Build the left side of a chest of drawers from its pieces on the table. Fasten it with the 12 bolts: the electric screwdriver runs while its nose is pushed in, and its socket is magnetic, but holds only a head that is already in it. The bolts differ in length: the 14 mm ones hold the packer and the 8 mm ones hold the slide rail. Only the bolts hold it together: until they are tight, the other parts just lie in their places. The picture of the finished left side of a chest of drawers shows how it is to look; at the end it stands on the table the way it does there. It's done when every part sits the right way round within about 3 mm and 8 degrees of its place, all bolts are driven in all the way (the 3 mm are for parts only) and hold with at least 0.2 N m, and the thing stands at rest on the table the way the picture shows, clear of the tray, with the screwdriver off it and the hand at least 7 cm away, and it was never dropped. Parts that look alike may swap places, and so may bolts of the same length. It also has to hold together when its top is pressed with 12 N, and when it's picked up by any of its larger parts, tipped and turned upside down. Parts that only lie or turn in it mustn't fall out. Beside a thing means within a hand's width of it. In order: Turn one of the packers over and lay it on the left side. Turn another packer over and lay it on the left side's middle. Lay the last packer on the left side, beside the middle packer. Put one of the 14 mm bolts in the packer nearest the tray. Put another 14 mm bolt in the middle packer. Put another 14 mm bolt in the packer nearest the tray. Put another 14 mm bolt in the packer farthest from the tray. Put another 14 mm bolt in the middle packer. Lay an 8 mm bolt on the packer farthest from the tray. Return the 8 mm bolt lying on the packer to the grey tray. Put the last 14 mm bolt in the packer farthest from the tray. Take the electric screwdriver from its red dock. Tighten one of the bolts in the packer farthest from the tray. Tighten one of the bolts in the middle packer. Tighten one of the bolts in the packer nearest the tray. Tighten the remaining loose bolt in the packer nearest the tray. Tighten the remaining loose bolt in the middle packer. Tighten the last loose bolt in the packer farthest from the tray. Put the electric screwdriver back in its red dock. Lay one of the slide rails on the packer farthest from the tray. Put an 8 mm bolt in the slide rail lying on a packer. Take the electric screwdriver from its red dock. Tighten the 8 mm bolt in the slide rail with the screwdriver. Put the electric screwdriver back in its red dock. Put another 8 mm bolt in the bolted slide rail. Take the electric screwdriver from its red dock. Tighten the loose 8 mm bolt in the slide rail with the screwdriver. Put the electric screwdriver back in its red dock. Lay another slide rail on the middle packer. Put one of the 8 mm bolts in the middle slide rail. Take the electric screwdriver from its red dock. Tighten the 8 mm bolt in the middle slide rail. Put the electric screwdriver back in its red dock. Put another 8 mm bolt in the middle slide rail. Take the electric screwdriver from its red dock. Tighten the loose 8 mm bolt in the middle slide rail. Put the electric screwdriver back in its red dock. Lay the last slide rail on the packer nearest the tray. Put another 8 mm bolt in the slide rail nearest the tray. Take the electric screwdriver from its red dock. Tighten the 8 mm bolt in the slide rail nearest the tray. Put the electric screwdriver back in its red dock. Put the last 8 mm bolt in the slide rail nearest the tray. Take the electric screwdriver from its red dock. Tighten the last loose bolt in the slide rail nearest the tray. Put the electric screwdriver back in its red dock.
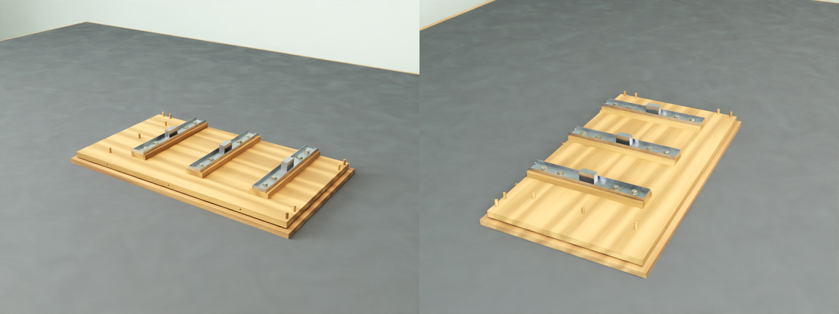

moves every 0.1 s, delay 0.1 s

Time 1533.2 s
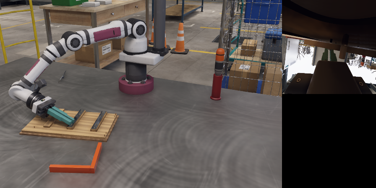C524 R439632479586531459540508591005

R501502500
hold
hold
hold
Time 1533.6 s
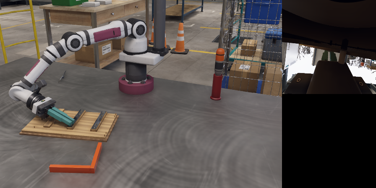C524 R439632479586531459541509591005

hold
hold
hold
hold
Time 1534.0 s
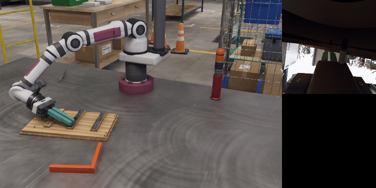C524 R439632479586531459541509591005

hold
hold
hold
hold
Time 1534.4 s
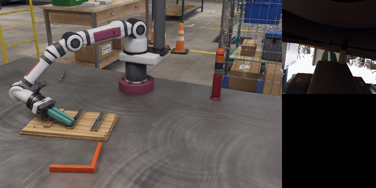C524 R439632479586531459541509591005

hold
R500501500500500500490
hold
R500500500500500500515
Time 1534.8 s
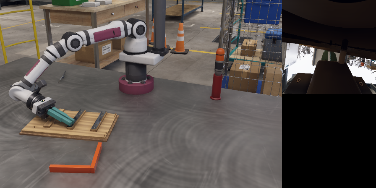C524 R439632479586531459541509591005

R500500500500500500504
hold
hold
hold
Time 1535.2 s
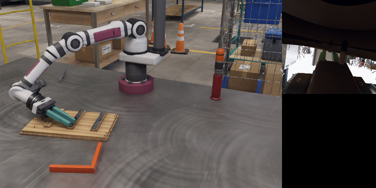C524 R439632479586531459541509591008

hold
hold
hold
hold
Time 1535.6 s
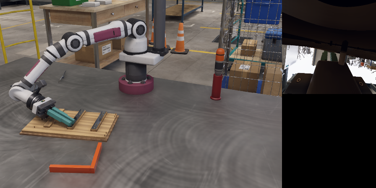C524 R439632479586531459541509591008

hold
hold
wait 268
R500494500
R501485500500500500540
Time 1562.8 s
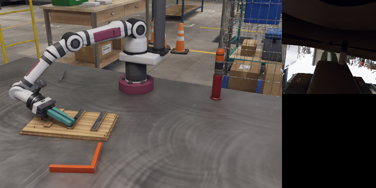C524 R439631479586531459541509591008

R506474503497497503540
R513466507492493507540
R523466511487490510540
R534470515483486513531
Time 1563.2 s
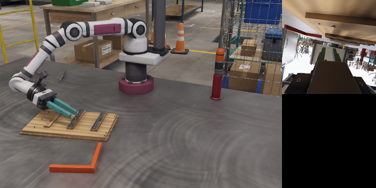C524 R443620480586534461535519592038

R541475518480483514500
R546480520478481514500
R547484521477479515500
R546486521476477515500
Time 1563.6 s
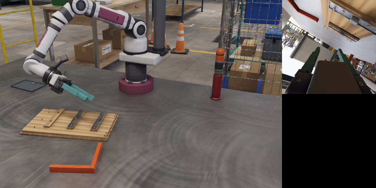C524 R461611488585542469506551586062

R545487522475475514500
R545487523474473514500
R546488524474472513500
R547489524474470512500
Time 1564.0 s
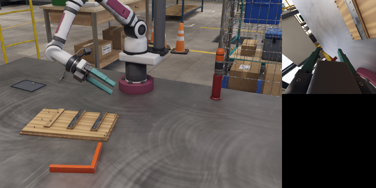C524 R480605497583552481465575556062

R548489523473468511500
R549488522473467510500
R548488521474467508500
R547488521475466507500
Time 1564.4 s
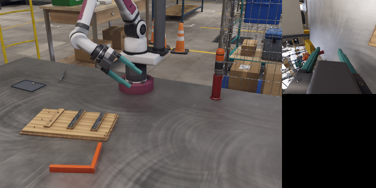C524 R504600508578563498437578494062

R546488522475464505500
R544488522475464503500
R544488522477464502500
R545487522478463501500
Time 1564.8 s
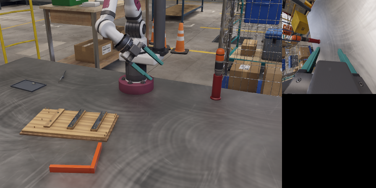C524 R521595516571570511447563443062

R546488522479463499500
R546489522480464497500
R546489522482464496500
R547489521484465495500
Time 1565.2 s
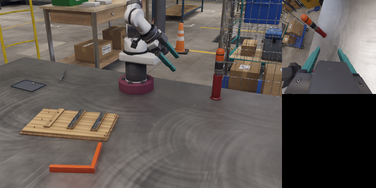C524 R543590527559576526495536407062

R548489521485466494500
R547489521486468493500
R547490522488469492500
R546492523490471492500
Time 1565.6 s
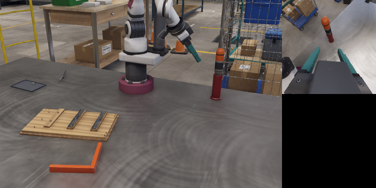C524 R561586535551579536537518409062

R545501522491473492500
R542512519493476492500
R530523513495483494500
R515531506497491496500
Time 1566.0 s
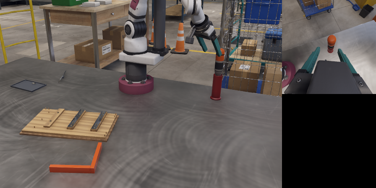C524 R580590544542579545571502430062

R508531504
R509526507
R509519508
R508514507
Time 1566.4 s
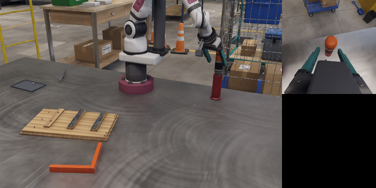C524 R583601547542579545573500432062

R506510505
R504507504
R502504503
R502502501500500500460
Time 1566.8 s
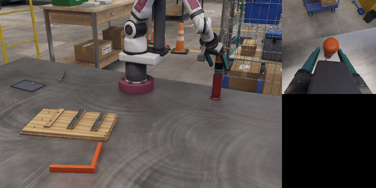C524 R586605549542579545573500432062

R501501500500500500460
R500500500500500500460
R500500500500500500460
R500500500500500500490
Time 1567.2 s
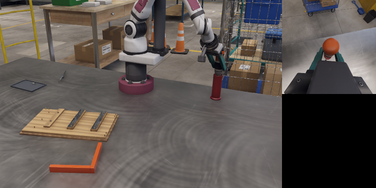C524 R586605549542579545573500432034

R499500500500500500490
R499500500500500500490
hold
hold
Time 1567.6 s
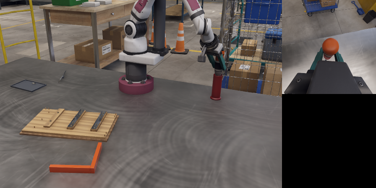C524 R586605549543579545573499432034

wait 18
R500498500
R500495500
R500490500
R500484499
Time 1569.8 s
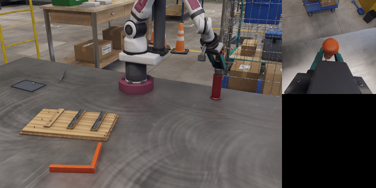C524 R586603549542579545573500432034

R501477499
R501470498
R500465498
R500461498
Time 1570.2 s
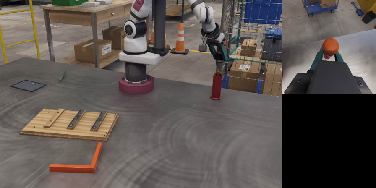C524 R586591548542579544573499432034

R500460500
R501462501
R499463501501500500500
R495462498501502502500
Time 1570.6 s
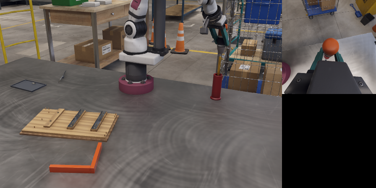C524 R586575548542579544573500432034

R486464492500506503500
R470475485499510505500
R457486479499512506500
R453495477499514507500
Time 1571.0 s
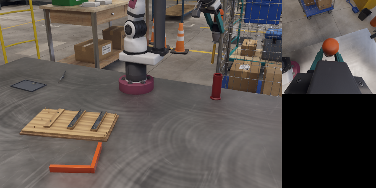C524 R574563542543582538563503422034

R453500477498515508500
R452504477498516509500
R452506477498517508500
R453507478498519508500
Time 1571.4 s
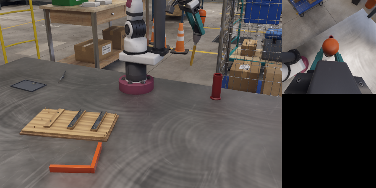C524 R553564532542587525541506409034

R454507478497520508500
R454506476497520507500
R453505475497521506500
R451507476497522505500
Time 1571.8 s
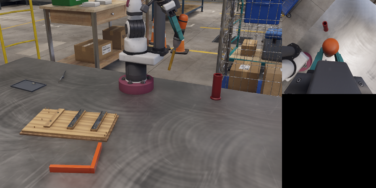C524 R534567522540591510512505401034

R450507476497523505500
R450507476497523505500
R450507476496523504500
R451507477495523502500
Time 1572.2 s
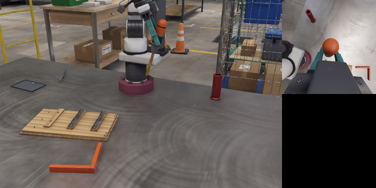C524 R510570511535593490473500404034

R452508477495523501500
R452508476496523501500
R452508475496523500500
R452507475495522499500
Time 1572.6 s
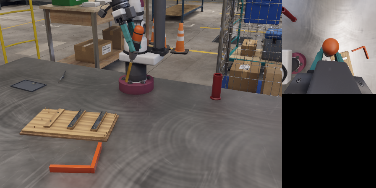C524 R492573502531592475446496416034

R452506476495522498500
R452507477495521498500
R451508477494521497500
R450508477494520497500
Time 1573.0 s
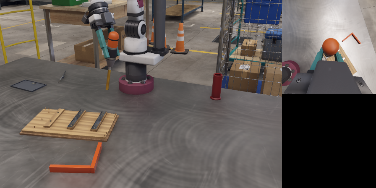C524 R472577492526588460423494436034

R450508476495519496500
R453509475495517496500
R455513476494516496500
R456519478494515496500
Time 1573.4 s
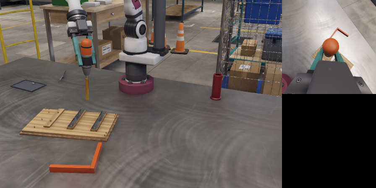C524 R452581481521583448409496458034

R460525482495513496500
R472530489497510497500
R484530495498507499500
R492523498499504500500
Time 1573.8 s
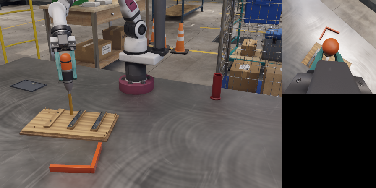C524 R439593475517579441404499471034

R497515500
R499508500
R500504500
hold
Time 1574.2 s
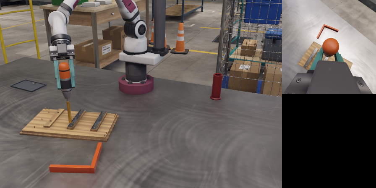C524 R439597475516579441404499473034

R500500500
hold
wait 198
R501500500500500501500
R506502501501500505500
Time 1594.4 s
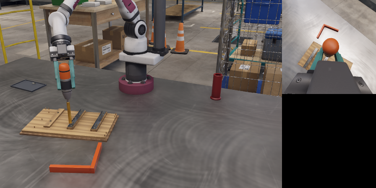C524 R439597475516579441404499473034

R511503503502500510500
R513502504502500511500
R512502502502500510500
R509501501501500507500
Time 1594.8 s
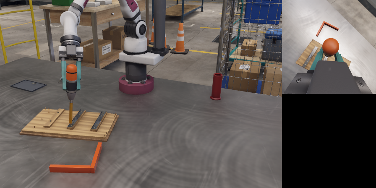C524 R444599476502582443405483473034

R506500501501500504500
R504500501
hold
hold
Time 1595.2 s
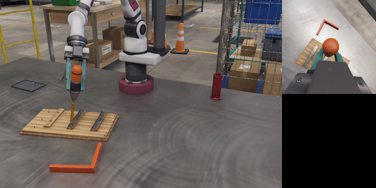C524 R446599476500583444406482473034

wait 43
R500500499
hold
R500500499
R500501500
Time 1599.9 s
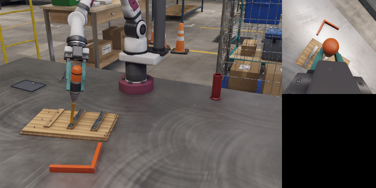C524 R446600476500583444406482473034

R500501500
hold
hold
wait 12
R501500502498500501500
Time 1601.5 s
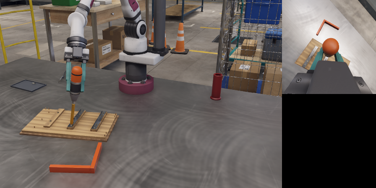C524 R446600476500583444406482473034

R502500503497500502500
R501499503
hold
hold
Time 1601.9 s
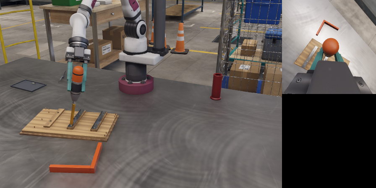C524 R446600477499581442406479473034

hold
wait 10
R500500500
hold
hold
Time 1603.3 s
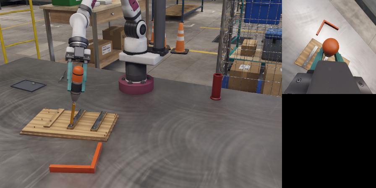C524 R446600477499581442406479473034

R500499500
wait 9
R500500500
R500501500
hold
hold
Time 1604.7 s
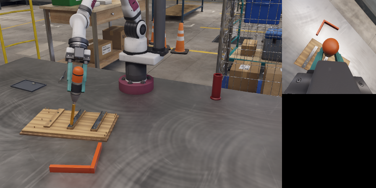C524 R446601477499581442406479473034

hold
hold
R500500501
R500501501
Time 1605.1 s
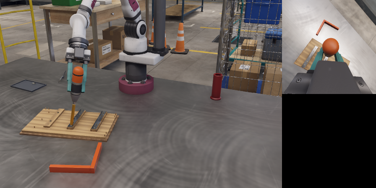C524 R446601477499581442406479473034

hold
R500501500
hold
hold
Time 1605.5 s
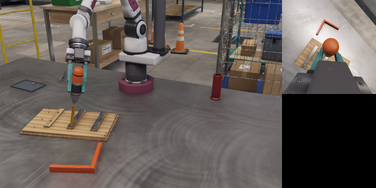C524 R446601477499581442406479473034

hold
hold
hold
hold
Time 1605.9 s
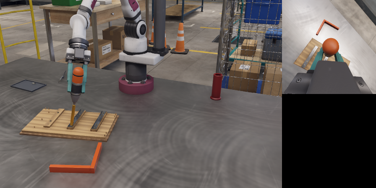C524 R446601477499581442406479473034

hold
hold
R499500500500500499500
R497500500500500498500
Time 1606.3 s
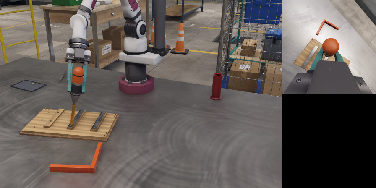C524 R446601477500581442406480473034

R495500500500500496500
R494499500500500496500
R495499500500500496500
R495500500500500496500
